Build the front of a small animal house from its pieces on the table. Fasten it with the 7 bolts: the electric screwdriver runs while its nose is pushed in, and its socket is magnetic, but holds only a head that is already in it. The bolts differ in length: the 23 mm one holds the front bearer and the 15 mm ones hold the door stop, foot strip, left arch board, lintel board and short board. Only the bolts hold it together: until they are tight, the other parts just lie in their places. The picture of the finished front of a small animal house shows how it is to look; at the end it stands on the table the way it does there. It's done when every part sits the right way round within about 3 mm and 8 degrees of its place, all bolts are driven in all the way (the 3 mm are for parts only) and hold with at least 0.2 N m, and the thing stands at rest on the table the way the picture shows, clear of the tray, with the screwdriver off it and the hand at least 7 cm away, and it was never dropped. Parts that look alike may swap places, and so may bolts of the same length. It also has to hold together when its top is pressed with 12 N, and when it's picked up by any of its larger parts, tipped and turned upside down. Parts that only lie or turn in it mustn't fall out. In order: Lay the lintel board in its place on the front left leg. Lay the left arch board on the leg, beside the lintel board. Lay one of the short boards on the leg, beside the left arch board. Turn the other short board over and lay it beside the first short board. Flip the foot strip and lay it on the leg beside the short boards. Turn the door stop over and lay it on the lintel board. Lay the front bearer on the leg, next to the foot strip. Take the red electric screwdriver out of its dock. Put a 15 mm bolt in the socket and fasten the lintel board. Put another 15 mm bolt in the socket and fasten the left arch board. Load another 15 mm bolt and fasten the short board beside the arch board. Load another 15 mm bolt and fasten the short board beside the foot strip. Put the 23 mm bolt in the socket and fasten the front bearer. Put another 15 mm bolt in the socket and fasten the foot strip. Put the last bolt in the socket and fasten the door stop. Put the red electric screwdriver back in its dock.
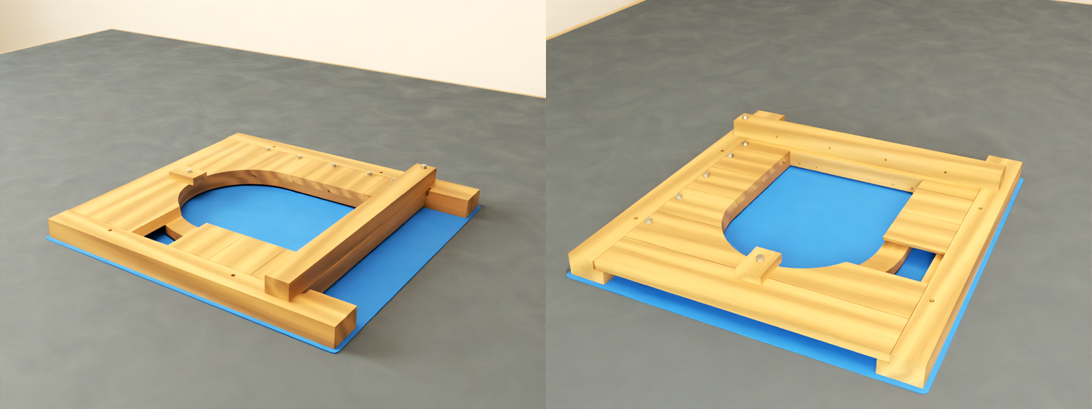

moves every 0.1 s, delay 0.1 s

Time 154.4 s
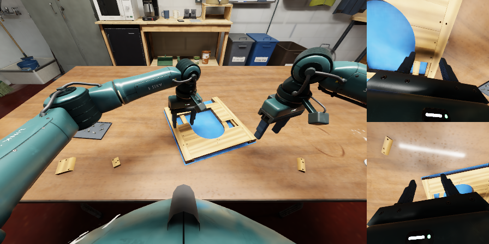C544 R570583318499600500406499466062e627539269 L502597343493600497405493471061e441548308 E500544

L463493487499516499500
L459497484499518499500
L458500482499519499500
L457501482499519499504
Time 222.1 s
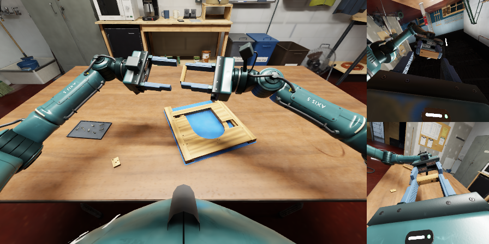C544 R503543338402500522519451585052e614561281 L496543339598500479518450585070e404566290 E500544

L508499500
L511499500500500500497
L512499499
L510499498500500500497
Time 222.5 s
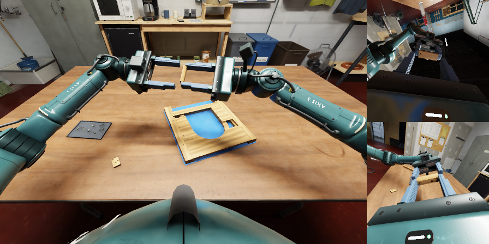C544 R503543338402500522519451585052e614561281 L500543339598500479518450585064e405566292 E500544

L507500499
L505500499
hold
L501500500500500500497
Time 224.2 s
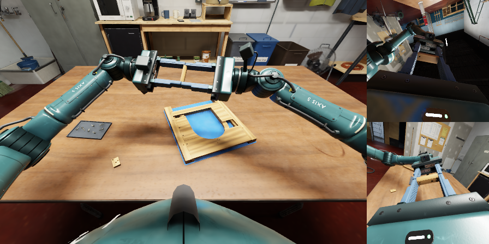C544 R503543338402499522519451585052e614561281 L503542338598500479518450585052e407566293 E500544

hold
hold
hold
hold
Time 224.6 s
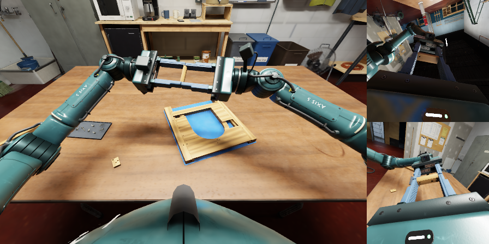C544 R503543338402500522519451585052e614561281 L503542338598501479519450585052e411571292 E500544

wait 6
R500500500500500500514
hold
hold
hold
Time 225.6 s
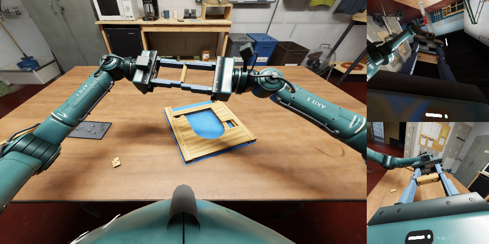C544 R503543338402500522519450585065e614561281 L503542338598501479519450584052e411571292 E500544

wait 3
R502500499
R505500498
R511500497 L498500501
R517500496 L495501501500500501500
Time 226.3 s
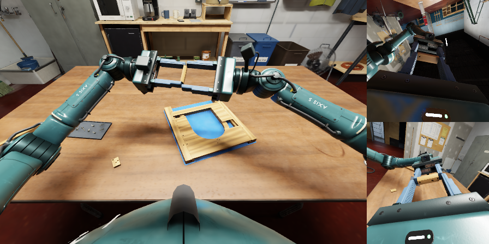C544 R504543338402500522519450585066e615561280 L503542338598500479518450585052e411571292 E500544

R523502495499500499500 L492505503502500504500
R526504495498500496500 L491510506504500507500
R526508495496500491500 L494516509507500513500
R523513496495500487500 L497522511510501518500
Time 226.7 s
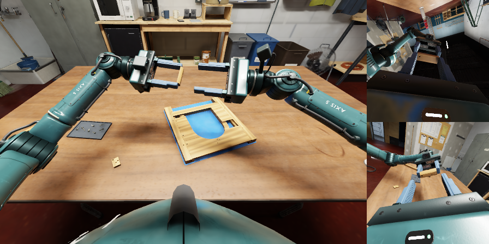C544 R514544336402503522518451585066e620560274 L500545340598507479521448583052e410569292 E500544

R520518497493500483500 L500527512512502522500
R518521498491500480500 L502530512513503524500
R517522499490501478500 L501530512513504524500
R518522499491502477500 L500529512513504525500
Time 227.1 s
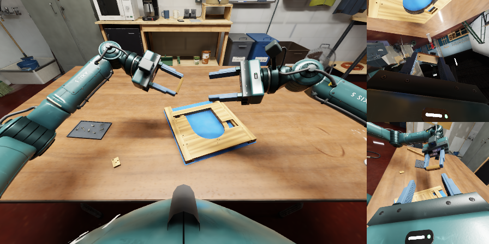C544 R523551334406528520507457590066e625551270 L500556345590539480540444573052e411560297 E500544

R519522498491503477500 L501529514513505525500
R519522496491503478500e499482505 L502529515512506525500
R519522497492503478500 L502530514511506525500e523480512
R520520498492503477500 L500529514511506525500
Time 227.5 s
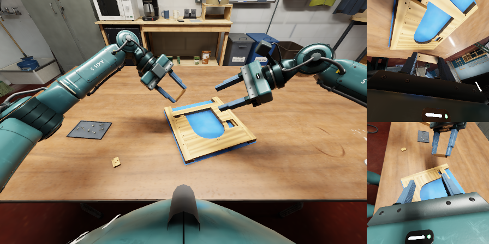C544 R530559333422560517497470595066e625542272 L500568351567572485565452558052e419550303 E500544

R519519497492503477500 L499526514511507525500
R520521497492504478500 L498528514509507525500
R520520498493504478500 L498526513508508525500
R520519497493504477500 L498525512508508524500
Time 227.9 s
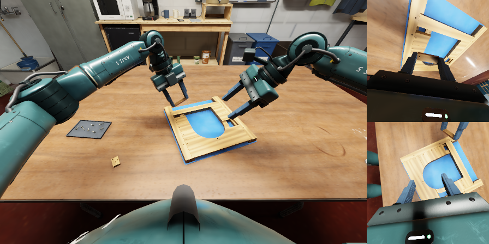C544 R539568332447584511494484598066e622536276 L499581357534594492585473544052e431542307 E500544

R520519497494504477500 L498524511506506520500
R521518498494504478500 L498523509504504515500
R519516498495504480500 L499521505503503509500
R515513498496503483500 L500518502
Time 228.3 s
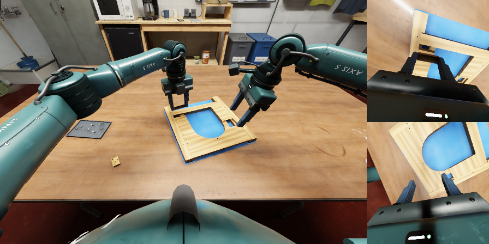C544 R548577331479598504497495600066e617532282 L498591362504600499594497534052e445540308 E500544

R510509499497502488500 L500513501501500501500
R506506499498502493500 L500508500500500501500
R502503499499501496500 L501504500
hold
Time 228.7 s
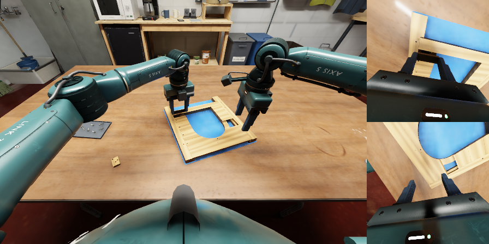C544 R553581330498600500500500600066e614531285 L498597363500600500595500533052e447542308 E500544

hold
hold
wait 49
L500502500
L500505499
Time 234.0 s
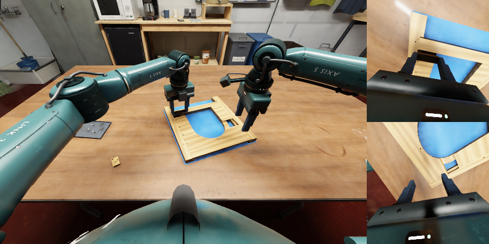C544 R553581330499600500500500600066e613531286 L498597363500600500595500533052e447543308 E500544

L500508499
L500509500
L499508500
L498505500
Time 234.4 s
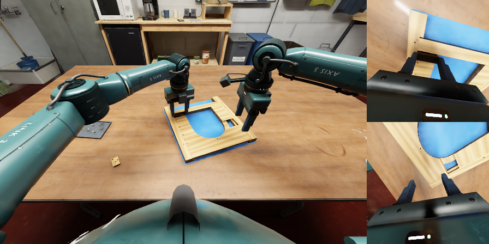C544 R553581330499600500500500600066e613531286 L498600362500600500595500533052e447544308 E500544

L498503501
L498501501
L498501501
hold
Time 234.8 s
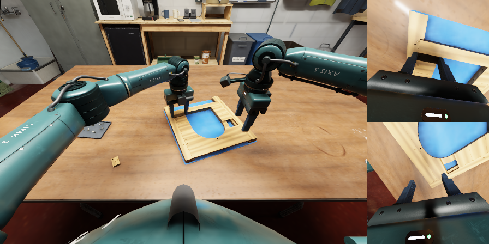C544 R553581330499600500500500600066e613531286 L498602363500600500595500533052e447545308 E500544

L499501501
hold
L499501500500500500509
hold
hold
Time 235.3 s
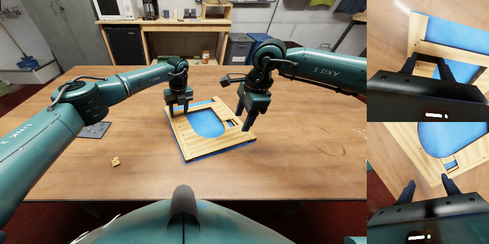C544 R553581330499600500500500600066e613531286 L497602363500600500595500532052e446545308 E500544

hold
hold
hold
hold
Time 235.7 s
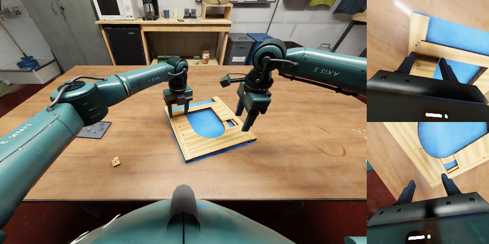C544 R553581330499600500500500600066e613531286 L497602363500600500595500533061e446545308 E500544

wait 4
Le502495500
Re501500500
hold
hold
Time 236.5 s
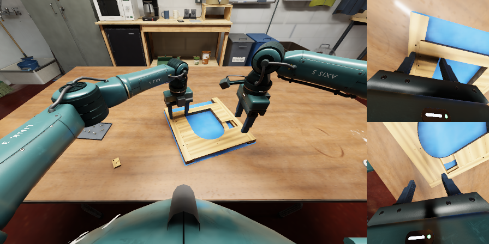C544 R553583330499600500500500600066e614532286 L497604363500600500595500532061e446546308 E500544

hold
hold
hold
hold
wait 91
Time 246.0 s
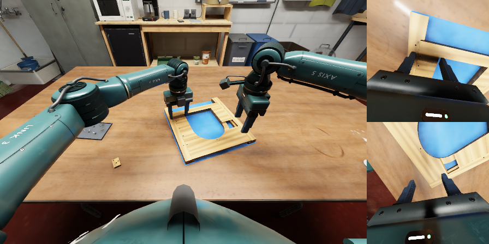C544 R553583330499600500500500600066e614533286 L497604363500600500595500532061e446546308 E500544

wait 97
L500498500
L499495500
L498489499500499500500
L496484496500496500500
L491483490500491500500
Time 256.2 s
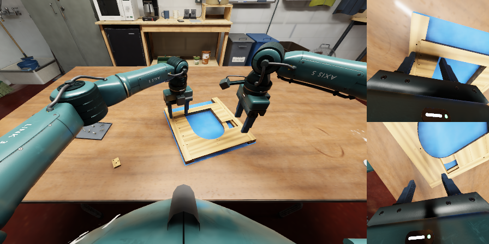C544 R553583330499600500500500600066e613533286 L497601363500600500594500533061e445544308 E500544

L484485483500485500500
L478490476499479500500
L473496470499473500500
L469499467500470500500
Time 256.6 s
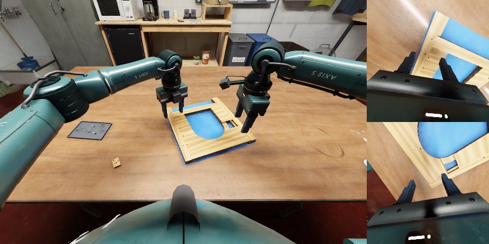C544 R553583330499600500500500600066e614533286 L491595356500600500585500553061e433542307 E500544

L467500465500469500496
L467500464499469500500
L468501465499469500500
L468502467499469500497
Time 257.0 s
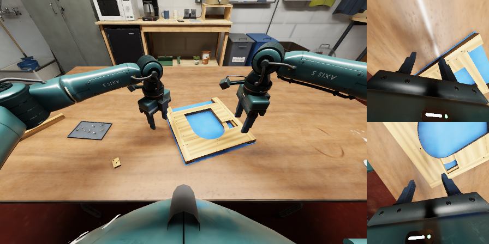C544 R553583330499600500500500600066e614533286 L477595340500600501553499585057e413543301 E500544

L467502468499469500500
L468501467499469500500
L469500465499469500500
L470500465499469500500
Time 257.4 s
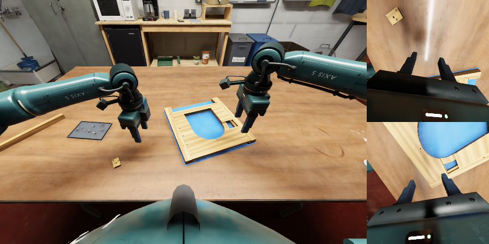C544 R553583330499600499500501600066e614533286 L463595326500600501509499600054e397544291 E500544

L469501466499469500500
L471503469499472500503
L476506474500477501500
L483510481500484501497
